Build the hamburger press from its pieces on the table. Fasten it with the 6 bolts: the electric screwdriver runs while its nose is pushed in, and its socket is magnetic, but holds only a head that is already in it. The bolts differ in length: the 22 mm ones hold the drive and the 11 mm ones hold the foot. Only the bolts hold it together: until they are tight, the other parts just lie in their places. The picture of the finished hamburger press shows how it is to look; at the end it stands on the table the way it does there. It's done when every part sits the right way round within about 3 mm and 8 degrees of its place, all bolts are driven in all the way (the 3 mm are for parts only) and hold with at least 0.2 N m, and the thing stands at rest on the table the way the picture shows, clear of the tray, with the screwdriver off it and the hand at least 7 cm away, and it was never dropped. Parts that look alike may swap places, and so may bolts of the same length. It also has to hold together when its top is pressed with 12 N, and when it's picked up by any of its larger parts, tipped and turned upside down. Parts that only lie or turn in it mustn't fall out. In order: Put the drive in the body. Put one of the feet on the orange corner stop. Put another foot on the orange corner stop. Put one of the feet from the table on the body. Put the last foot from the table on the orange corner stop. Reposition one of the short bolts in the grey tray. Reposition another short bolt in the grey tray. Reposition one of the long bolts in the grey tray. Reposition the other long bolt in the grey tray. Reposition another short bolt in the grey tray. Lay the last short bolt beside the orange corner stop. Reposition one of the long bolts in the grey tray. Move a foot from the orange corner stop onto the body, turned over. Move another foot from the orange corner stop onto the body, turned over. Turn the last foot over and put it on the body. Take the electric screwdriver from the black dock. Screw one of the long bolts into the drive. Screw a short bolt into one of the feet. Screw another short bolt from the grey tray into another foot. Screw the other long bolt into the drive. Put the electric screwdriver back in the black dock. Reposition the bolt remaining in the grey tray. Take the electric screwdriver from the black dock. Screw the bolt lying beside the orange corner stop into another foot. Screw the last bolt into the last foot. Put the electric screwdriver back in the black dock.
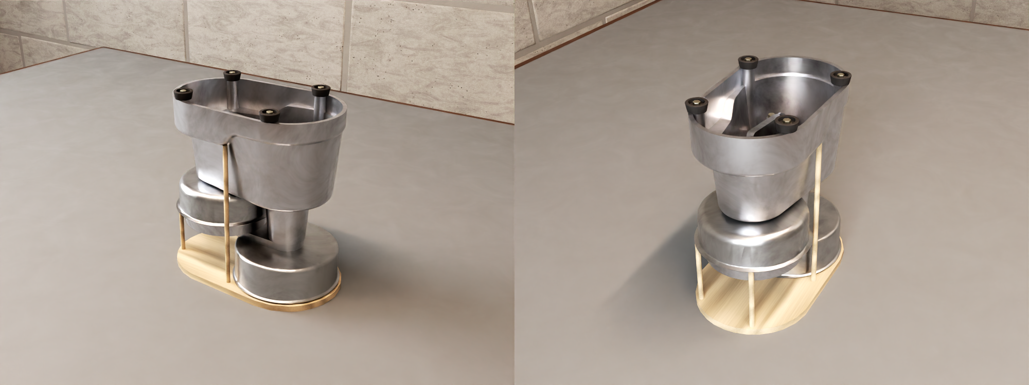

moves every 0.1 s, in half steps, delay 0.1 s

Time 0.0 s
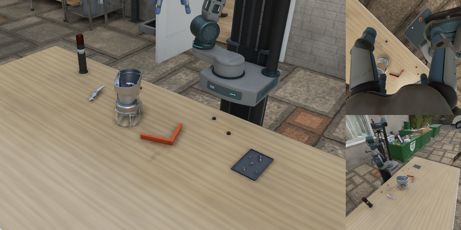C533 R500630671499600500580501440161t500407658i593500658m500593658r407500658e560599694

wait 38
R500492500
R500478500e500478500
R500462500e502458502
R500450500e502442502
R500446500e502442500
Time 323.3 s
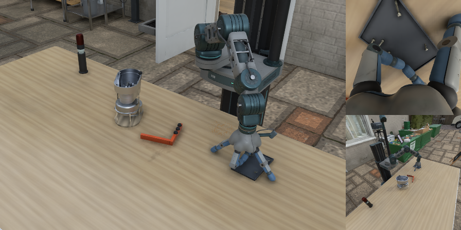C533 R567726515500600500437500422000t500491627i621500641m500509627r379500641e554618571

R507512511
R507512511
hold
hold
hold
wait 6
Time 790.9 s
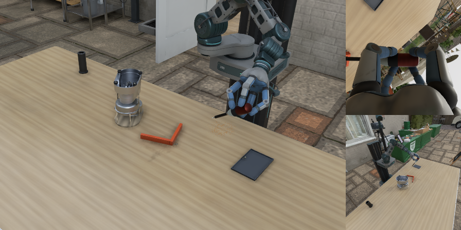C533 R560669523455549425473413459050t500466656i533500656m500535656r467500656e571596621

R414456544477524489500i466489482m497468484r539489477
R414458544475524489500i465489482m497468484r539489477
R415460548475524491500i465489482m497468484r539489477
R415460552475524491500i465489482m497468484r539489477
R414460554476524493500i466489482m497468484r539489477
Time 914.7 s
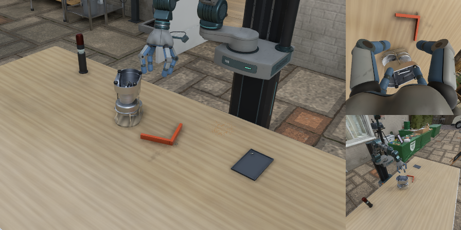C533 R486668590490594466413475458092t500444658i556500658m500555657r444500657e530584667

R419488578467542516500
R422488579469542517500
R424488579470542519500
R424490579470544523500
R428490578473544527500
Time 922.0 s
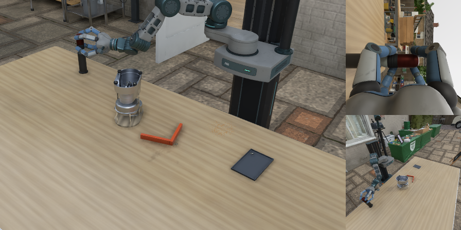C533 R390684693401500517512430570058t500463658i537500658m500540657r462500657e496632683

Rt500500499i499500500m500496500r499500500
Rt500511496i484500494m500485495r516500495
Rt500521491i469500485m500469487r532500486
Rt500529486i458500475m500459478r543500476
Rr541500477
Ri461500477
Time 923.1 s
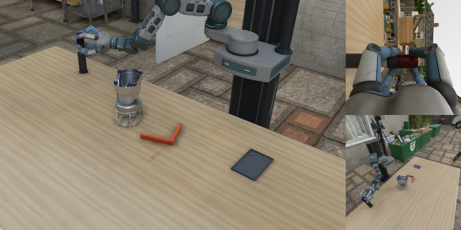C533 R390682693401500517512430570049t500468656i532500656m500535656r465500657e497631683

R500446500
R500434500i461500478
R500428500500500500500
R500428500
R500430500
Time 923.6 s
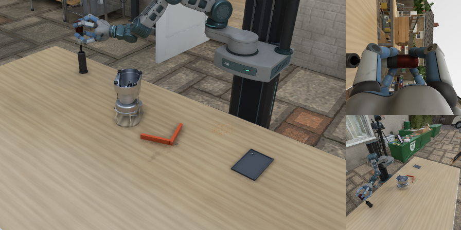C533 R390667693401501517512429570049t500468656i532500656m500535656r465500657e500619686

R502434500
R502448500
R502466500
R500482498m499461479r541500477
R500492500i462500478m499461478
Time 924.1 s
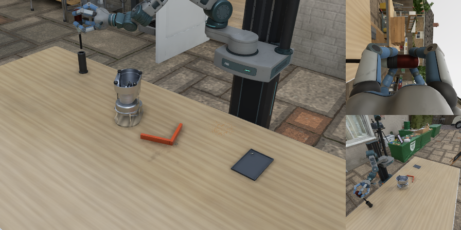C533 R390654693401501517512429570049t500468656i532500656m500535656r465500657e505608688

Rm499461478
Rm499461478
Rm499461478
Rm499461478
Rm499461478
Rm499461478
Rt500525488m499461478
Rm499461478
Rm499461478r541500476
Rm499461478
Rm499461478
Rm499461478
Rm499461478
Rm499461478
Rm499461478
Rm499461478
Rm499461478
Rm499461478
Rm498461478
Rm498461478
Rt500525489i462500479m498461478
Rm498461478
Rm498461478
Rm498461478
Rm498461478
Rm498461478
Rm498461478
Rm498461478
Rm498461478
Rm498461478
Rm498461478
Rm498461478
Rm498461478
Rm498461478
Rm498461478
Rm498461478
Rm498460478
Rm498460478
Rm498460478
Rm498460478
Rm498460478
Rm498460478
Rm498460477
Rm498460477r541499475
Rm498460477
Rm498460477
Ri462499479m498461478
Ri462499479m498461478r541499476
Ri462499479m498460477
Ri462499479m497460477
Ri462499479m497460477
Rt500524489i462499479m497460477
Ri462499479m497460477r541499475
Ri462499479m497460477r541499475
Ri462499479m497460477r541499475
Ri462499479m497460477r541499475
Ri462499479m497460477r541499475
Ri462499479m497460477r541499475
Ri462499479m497460477r541499475
Ri462499479m497460477r541499475
Ri462499479m497460477r541499475
Ri462499479m497460477r541499475
Ri462499479m497460477r541499475
Ri462499479m497460477r541499475
Ri462499479m497460477r541499475
Ri462499479m497460477r541499475
Rt500524490i462499480m497460478r541499475
Ri462499480m497460478r541499475
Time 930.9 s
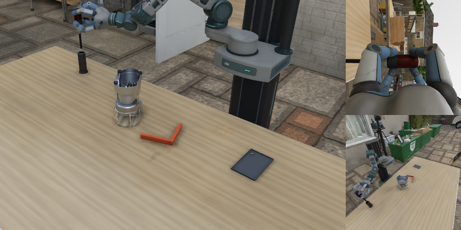C533 R390653693401500517512430570049t500468656i532500656m500535656r466500657e506608689

Ri462499480m497460478r542499475
Ri462499479m497460477r541499475
Ri462499479m497460477r541499475
Ri462499479m497460477r541499475
Ri462499479m497460477r541499475
Ri462499479m497460477r541499475
Ri462499479m497460477r541499475
Ri462499479m497460477r541499475
Ri462499479m497460477r542499475
Ri462499479m497460477r542499474
Ri462499479m497460477r542499474
Ri462499479m497460477r542499474
Ri462499479m497460477r542499474
Ri462499479m497460477r542499474
Ri462499479m497460477r542499474
Ri462499479m497460477r542499474
Ri462499479m497460477r542499474
Ri462499479m497460477r542499474
Ri462499479m497460477r542499474
Ri462499479m497460477r542499474
Ri462499479m497460477r542499474
Ri462498479m497460477r542499474
Ri462498479m497460477r542499474
Ri462498479m497460477r542499474
Ri463498479m497461477r542499474
Ri463498479m497461477r542499474
Ri463498479m497461477r542498474
Ri463498479m497461477r542498474
Ri463498479m497461477r542498474
Ri463498479m497461477r542498474
Ri463498479m497461477r542498474
Ri463498479m497461477r542498474
Ri463498479m497461477r542498474
R503494497i463498479m497461477r542498474
R508482492i463498479m497461477r542498474
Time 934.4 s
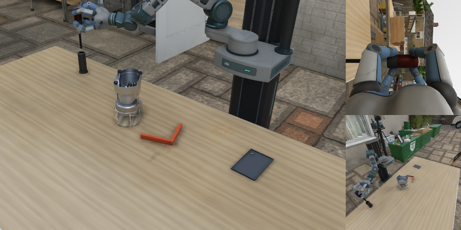C533 R390653693401500517512430570049t500467656i532500657m500535656r466500656e506608689

R520474479i463498479m497461477r542498474
R536474459i463498479m497461477r542498474e529484481
R554480439500498498500i463498479m497461477r542498474
R568488427501494496500i463498479m497461477r542498474
R574496421503488493500i463498480m497461478r542498474
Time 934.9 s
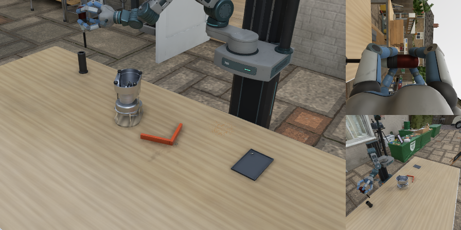C533 R399648683401502515510430570049t500467656i532500657m500535656r466500656e512604685

R576504421502484491500i463498480m497461478r542498475
R577506423504482489500i463498480m497461478r542498474
R577508423506482488500i463498480m497461478r542498474
R577508423505480487500i463498480m497461478r542498474
R576508421505476487500i463498480m497461478r542498474e552472504
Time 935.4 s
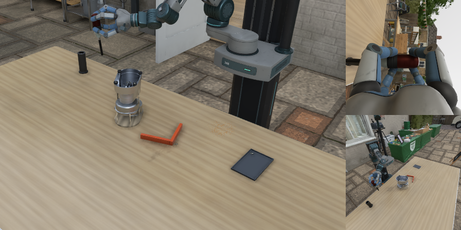C533 R419650662401510501493427568049t500467656i532500657m500535656r466500656e524596680

R577510423507474486500i463498480m497461478r542498474
R577514423507474484500i463498480m497461478r542498474
R576514421509472484500i463498480m497461478r542498474
R576512421509470484500i463498480m497461478r542498474
R577512423511470485500i463498480m497461478r542498474
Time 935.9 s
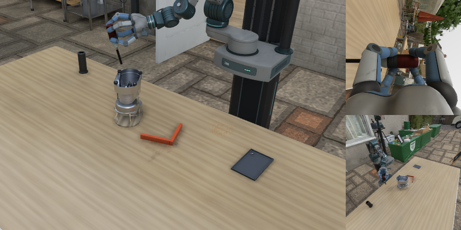C533 R439653641405524479468426559049t500467656i532500657m500535656r466500656e537588682

R577512423511468485500i463498480m497461478r542498474
R577512423512466483500i463498480m497461478r542498474
R577510425512466483500i463498480m497461478r542498474
R577512425513464485500i463498480m497461478r542498474
R577516423513462485500i463498480m497461478r542498474
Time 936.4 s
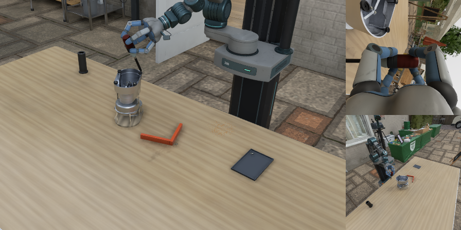C533 R460657621419540457443427538049t500467656i532500657m500535656r466500656e544582686

R577520425515462484500i463498480m497461478r542498474e509498510
R580520426515462486500i463498480m497461478r542498474
R582518428515460486500i463497480m497461478r542498474
R584516426515460486500i463497480m497461478r542498474
R584514428516460488500i463497480m497461478r542498474
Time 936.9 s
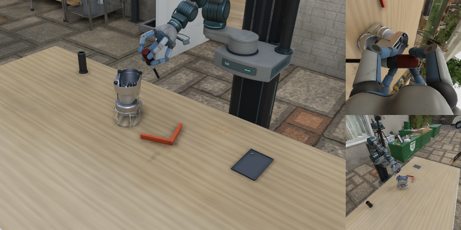C533 R481663601443556439427432506049t500467656i532500657m500535656r466500656e546580688

R584512429518460490500i463497480m497461478r542498474
R579514433518460490500i463497480m497461478r542498474
R579516433518460490500i463497480m497461478r542498474
R579516433516460490500i463497480m497461478r542497474
R582516430517460492500i463497480m497461478r542497474
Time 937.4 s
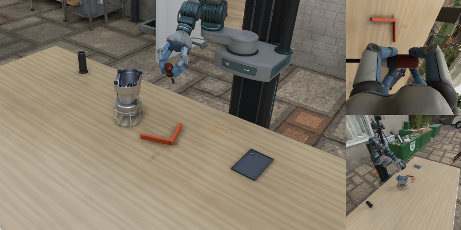C533 R503667583472570434425441469048t500467656i532500657m500535656r466500656e544581682

R582516430517460492500i463497480m497461478r542497474
R583516432517460492500i463497479m497462478r542497474
R583516434517462494500i463497479m497462478r541497474e491522432
R583518434518462496500i463497479m497462478r541497474
R585518433518462496500i463497480m497462479r541497475
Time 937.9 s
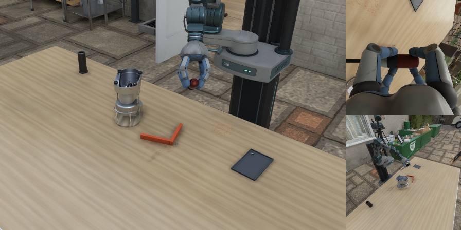C533 R525673565500581441439453436048t500467656i532500657m500535656r466500656e540584666

R586518435516464496500i463497480m497462479r541497475
R587520439516464496500i463497480m497462479r541497475
R586522437516464496500i463497480m497462479r541497475
R586522435514466499500i463497479m497462478r541497474e510538408
R587522433512468499500i463497479m497462478r541497474
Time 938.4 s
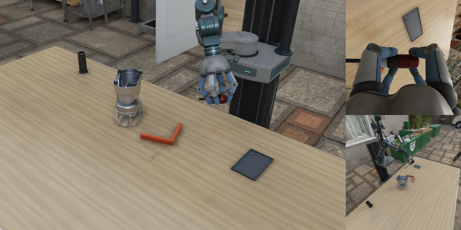C533 R548678548520588458464467413048t500467656i532500657m500535656r466500656e540590643

R586520437512468499500i463497480m497462479r541497475
R584522436512470499500i463497480m497462479r541497475
R584522438512472499500i463497480m497462479r541497475
R585522440512472499500i463497480m497462479r541497475
R585522440510474500500i463497480m497462479r541497475
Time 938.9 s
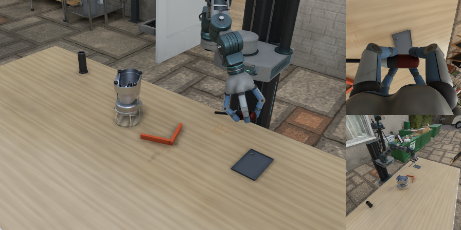C533 R571685532530592476489478403048t500467656i532500657m500534656r466500656e546601617

R587524439508476500500i463497480m497462479r541497475
R589524441508480500500i463497480m497462479r541497475
R589524439508482500500i463497480m497462479r541497475
R589528439506486501500t500523491i463497480m497462479r541497475
R591530442i463497480m497462479r541497475
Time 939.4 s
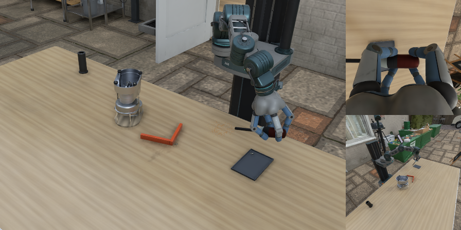C533 R594692516534594490509487401048t500467656i532500657m500534656r466500656e559615591

R586534447i463497479m497462479r541497475
R573538453t500524490i463496479m497463479r541497475
R553544463i463496479m497463479r541497475
R527542482i463496479m497463479r541497475
R505536495i463496479m497463479r541497475
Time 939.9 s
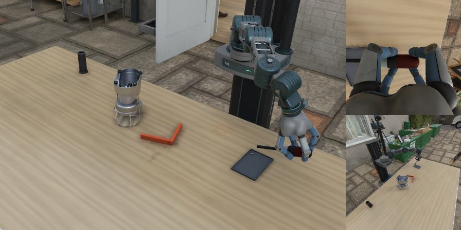C533 R613703504534594492511488401048t500467657i532500657m500534656r466500656e579630576

R488524501i463496479m497463479r541497475e486516503
R491516504i463496480m497463480r541497475
Ri463496480m497463480r541497475
Ri463496480m497463480r541496475
Ri463496480m497463480r541496475
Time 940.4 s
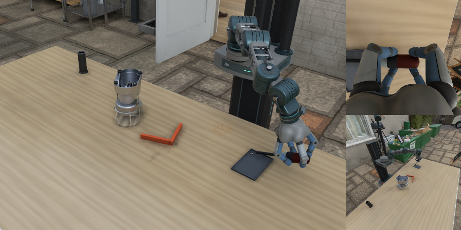C533 R612708505534594491511487401048t500467657i532500657m500534656r466500656e577634576

Ri463496480m497463480r541496475
Ri463496480m497463480r541496475
Ri463496480m497463480r541496475
Ri463496480m497463480r541496475
Ri463496479m497463480r541496475
Ri463496479m497463480r541496475
R498500500i463496479m497463480r541496475
R496504501i463496480m497463480r541496475
R496506501i463496479m497463480r541496475
R496506501i463496479m497463480r541496475
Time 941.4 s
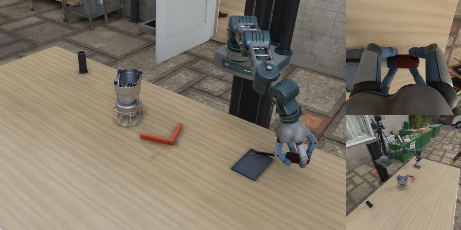C533 R612708504534594491511487401048t500467657i532500657m500534656r466500656e577634576

Ri463496479m497464480r541496475
R498500500i463496479m497464480r541496475
Ri463496479m497464480r541496475
Ri463496479m497464480r541496475
Ri463496479m498464480r541496475
Ri463496479m498464480r541496475
Ri463496479m498464480r541496475
Ri463496480m498464481r541496475
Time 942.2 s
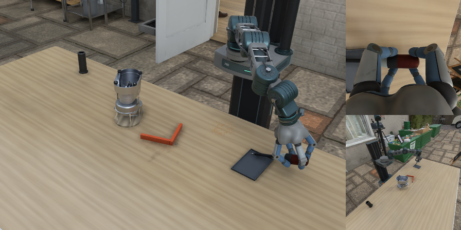C533 R611710504534594491511487401048t500467657i532500657m500534656r466500656e577635576

Ri463495480m498464481r541496475
Ri463495480m498464481r541496475
Ri463495480m498464481r541496475
Ri463495480m498464481r541496475
R498498502i463495480m498464481r541496475
R495502505i463495480m498464481r541496475
R493504506i463495479m498464481r541496475
R491504506i463495479m498464481r541496475
R491502506i463495479m498464481r541496475
R494500508i463495479m498464481r541495475
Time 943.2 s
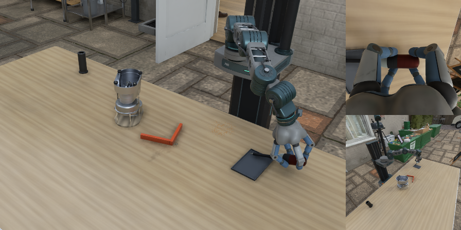C533 R610711505534594491511487401048t500467657i532500657m500534656r466500656e575635577

R493498506i463495479m498464481r541495475
R495498505i463495479m498464481r541495475
R495498503498500500500i463495479m498464481r541495475
R497498505491502506500i463495479m498464481r541495475
R499500504486506511500i463495479m498464481r541495475e495484540
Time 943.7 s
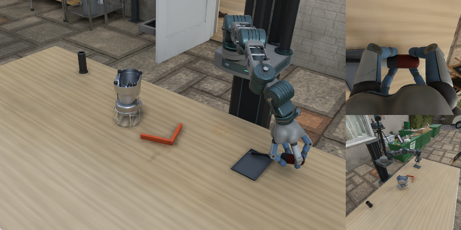C533 R608711506533594490511486402048t500467657i532500657m500534656r466500656e574633578

R499498504481510515500i463495479m498464481r541495475
R499500504477512517500i463495479m498464481r541495475
R499498506476512520500i463495479m498465481r541495475
R499498506476510520500i463495479m498465481r541495475
R499500504476512520500i463495479m498465481r541495475
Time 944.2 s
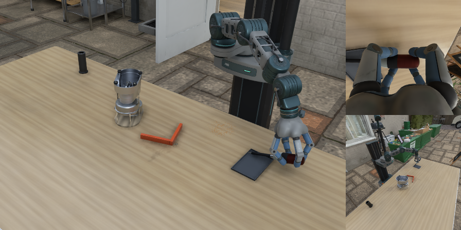C533 R609711507517594471506469405048t500468657i532500657m500534656r467500656e576628590

R499500504474512520500i463495479m498465481r541495475e532496540
R499500504474512522500i463495479m498465481r541495475
R499502504476512520500i463495479m498465481r541495475
R499504504476512520500i463495479m498465482r541495475
R498500502476512520500i463495479m498465482r540495475
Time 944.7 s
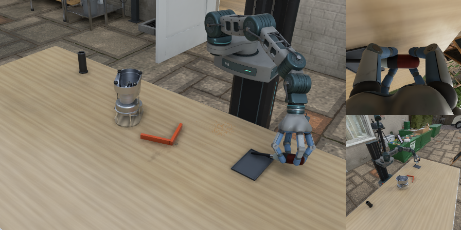C533 R608711507497587450504451413048t500468656i532500657m500534656r467500656e584627599

R505500503476510520500i463495479m498465481r540495475
R504502501474510520500i463495479m498465482r540495475
R502500502474512520500i463495479m498465482r540495475
R502500502474512520500i463495479m498465482r540495476
R507500503476512520500i463495479m498465482r540495476
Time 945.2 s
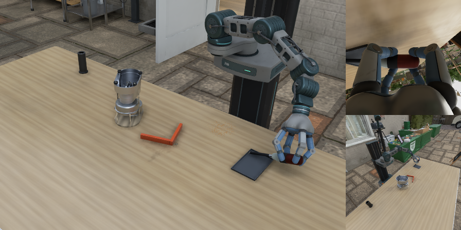C533 R608711507476572435507434425048t500468657i532500657m500534656r467500656e595630603

R505500503475512518500i463494479m498465482r540495476
R502500502477510517500i463494479m498465482r540495476
R504500499483508514500i463494479m498465482r540495476
R507496496489504507500i463494479m498466482r540495476
R511488493i463494479m498466482r540495476
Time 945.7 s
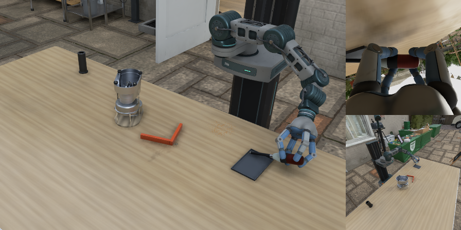C533 R608711507461555426512423437048t500468657i532500657m500534656r467500656e607639604

R512482491i463494479m498466482r540495476
R510484491i463494479m498466482r540495476
R507492494i463494478m498466482r540495475
Ri463494478m498466482r540495475
Ri463494479m498466483r540494476
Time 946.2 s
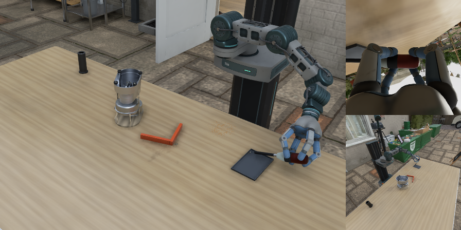C533 R611709505461554425511422438048t500468657i532500657m500534656r467500656e609639603

R500498502500500502500i463494479m498466482r540494475
Ri463494479m498466483r540494476
Ri463494479m498466483r540494476
Ri463494479m498466483r540494476
Ri463494479m498466483r540494476
Ri463494479m498466483r540494476
Ri463494479m498466483r540494476
Ri463494479m498466483r540494476
Ri463494479m498466483r540494476
Ri463494479m498466483r540494476
Ri463494479m498466483r540494476
Ri463494479m498466483r540494476
Ri463494479m498466483r540494476
Ri463494479m498467483r540494476
Ri463494479m498467483r540494476
Ri463494479m498467483r540494476
Ri463494479m498467483r540494476
Rt500524489i463494478m498467483r540494475
Ri463493478m498467483r540494475
Ri463493478m498467483r540494475
Ri463493479m498467484r540494476
Ri463493479m498467484r540494476
Ri463493479m498467484r540494476
Ri463493478m498467483r540494475
Ri463493478m498467483r540494475
Ri463493479m498467484r540494476
Ri463493479m498467484r540494476
Ri463493479m498467484r540494476
Ri463493479m498467484r540494476
Ri463493479m498467484r540493476
Ri463493479m498467484r540493476
Ri463493479m498467484r540493476
Ri463493479m498467484r540493476
Ri463493479m498467484r540493476
Ri462493479m498467484r540493476
Ri462493479m498467484r540493476
Ri462493479m498468484r540493476
Ri462493479m498468484r540493476
Ri462493479m498468484r540493476
Ri462493479m498468484r540493476
Ri462493478m498468484r540493476
Ri462493478m498468484r540493476
Ri462493478m498468484r540493476
Ri462493478m498468484r540493476
Ri462493478m498468484r540493476
Ri462493478m498468484r540493476
Ri462493478m498468484r540493476
Ri462493478m498468484r540493476
Ri462493478m499468484r540493476
Ri462493478m499468484r540493476
Ri462493478m499468484r540493476
Ri462492478m499468484r540493476
Ri462492478m499468484r540493476
Ri462492478m499468484r540493476
Ri462492478m499468484r540493476
Ri462492478m499468484r540493476
Ri462492478m499468485r540493476
Ri462492478m499468485r540493476
Ri462492478m499469485r540493476
Ri462492478m499469485r540493476
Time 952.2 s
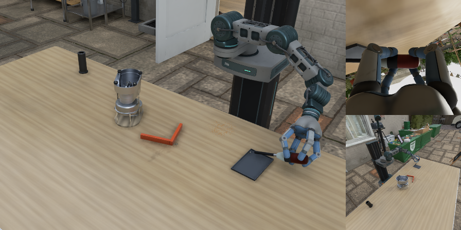C533 R611709505461554425512422438048t500468656i531500656m500534656r467500656e609639602

Ri462492478m499469485r540493476
Ri462492478m499469485r540493476
Ri462492478m499469485r540492476
Ri462492478m499469485r540492476
Ri462492478m499469485r540492476
Ri462492478m499469485r540492476
Ri462492478m499469485r540492476
Ri462492478m499469485r540492476
Ri462492478m499469485r540492476
Ri462492478m499469485r540492476
Ri462492478m499469485r540492476
Ri462492478m499469485r540492476
Ri462492478m499469485r540492476
Ri462492478m499469485r540492476
Ri462492478m499469485r540492476
Ri462492478m499469485r540492476
Ri462492478m499469485r540492476
Ri462492478m499469485r540492476
Ri462492478m499469485r540492476
Ri462492478m499469485r540492476
Ri462492478m499469485r540492476
Ri462492478m499469485r540492476
Ri462492478m499470485r540492476
Ri462492478m499470485r540492476
Ri462492478m499470486r540492476
Ri462492478m499470486r540492476
Ri462491478m499470486r540492476
Ri462491478m499470486r540492476
Ri462491478m499470486r540492476
Ri462491478m499470486r540492476
Ri462491478m499470486r540492476
Ri462491478m499470486r540492476
Ri462491478m499470486r540492476
Ri462491478m499470486r540492476
Ri462491478m499470486r540492476
Ri462491478m499470486r540492476
Ri462491478m499470486r540492476
Ri462491478m499470486r540491476
Ri462491478m499470486r540491476
Ri462491478m499470486r540491476
Ri462491478m499470486r540491476
Ri462491478m499470486r540491476
Ri462491478m499470486r540491476
Ri462491478m499470486r540491476
Ri462491478m499470486r540491476
Ri462491478m499470486r540491476
Ri462491478m499470486r540491476
Ri462491478m499471486r540491476
Ri462491478m499471486r540491476
Ri462491477m499471486r540491476
Ri462491477m499471486r540491476
Ri462491477m499471486r540491476
Ri462491478m499471486r540491476
Ri462491478m499471486r540491476
Ri462491477m499471486r540491476
Ri462491477m499471486r540491476
Ri462491478m499471487r540491476
Ri462491478m499471487r540491476
Ri462491478m499471487r540491476
Ri462491477m499471486r540491476
Ri462491477m499471486r540491476
Ri462491478m499471487r540491477
Ri462491478m499471487r540491476
Ri462491478m499471487r540491476
Ri462490478m499471487r540491477
Ri462490478m499471487r540491477
Ri462490478m499471487r540491477
Ri462490478m499471487r540491476
Ri462490478m499471487r540491476
Ri462490478m499471487r540491477
Ri462490478m499471487r540491477
Ri462490477m499471487r540491476
Ri462490477m499471487r540491476
Ri462490477m499471487r540491476
Ri462490478m499471487r540490477
Rt500525489i462490477m499471487r540490476
R500494500i462490477m499471487r540490476
R502486498i462490477m499472487r540490476
R498474500i462490477m499472487r540490476e491490506
R482464510502498500500i462490477m499472487r540490476
R458458522506494499500i462490477m499472487r540490476
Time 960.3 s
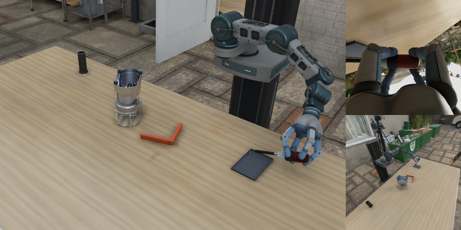C533 R611706504461554425512422438048t500468656i531500656m500534656r467500656e609638603

R434460536514486497500i462490477m499472487r540490476
R420466545519480494500i462490477m499472487r540490476
R409474550521474491500i462490478m499472487r540490476
R405484550523468491500i462490478m499472487r540490476
R403490551522464489500i462490477m499472487r540490476
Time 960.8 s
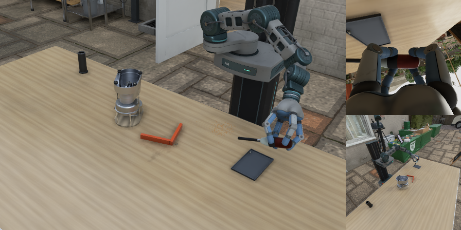C533 R594698514474563427518429432048t500468656i531500656m500534656r467500656e588621614

R403494551519462485500i462490477m499472487r540490476
R403494553515462484500i462490477m499472487r540490476e383458553
R403496553511462485500i462490477m499472487r540490476
R406498554505464487500i462490477m499472487r540490476
R411506549501470487500i462490478m499472488r540490477
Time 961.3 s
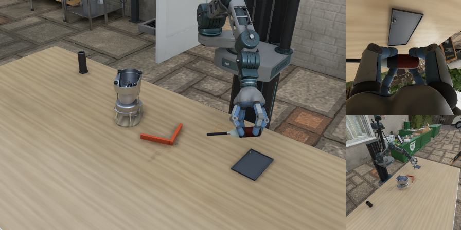C533 R570697527504575434533436431048t500468656i531500656m500534656r467500656e558607629

R416518546502478489500i462490478m499472488r540490477
R431528538500484492500i462490478m499472488r540490477
R456534524i462490478m499472487r540490476
R478532511i462490478m499472487r540490476
R493524504i462490478m499472487r540490476
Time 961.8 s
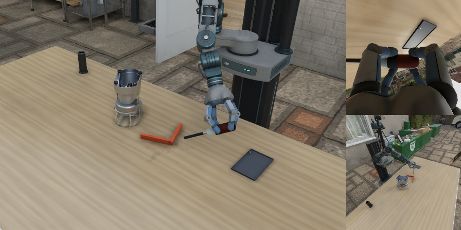C533 R552702538522574436540433437048t500468656i531500656m500534656r467500656e540608634

R496516501i462490478m499472487r540490476
Ri462490477m499472487r540490476
Ri462490478m499472488r540490477
Ri462490478m499472488r540490477
Ri462490478m499472487r540490476
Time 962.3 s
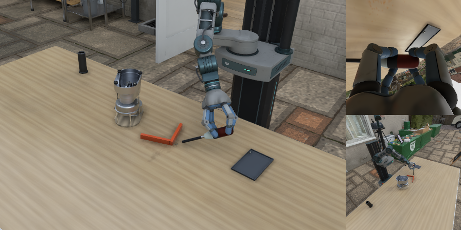C533 R551706538522574436540433437048t500468656i531500656m500534656r467500656e539611633

Ri462490478m499472487r540490476
Ri462490478m499472488r540490477
Ri462490478m499472488r540490477
Ri462490478m499472488r540490477
Ri462490478m499472488r540490477
Ri462490478m499472487r540490476
Ri462490478m499472487r540490476
Ri462489478m499472488r540490477
Ri462489478m499472488r540490477
Ri462489478m499472488r540490477
Ri462489478m499472488r540490477
R497500503i462489478m499472488r540490477
R491502504i462489478m499472488r540490477
R487504507i462489478m499472488r540490477e494508508
R485504507i462489478m499472488r540490477
R486502509i462489478m499472488r540490477
R485498507i463489478m499472488r540490477
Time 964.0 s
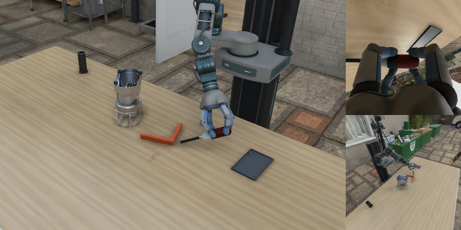C533 R548708540522574436540434437048t500468656i531500656m500534656r467500656e537612634

R487504507i463489478m499472488r540490477
R490506502i463489478m499472488r540490477
Ri463489478m499472488r540490477
R499500496i463489478m499472488r540490477
R501498494i463489478m499472488r540490477
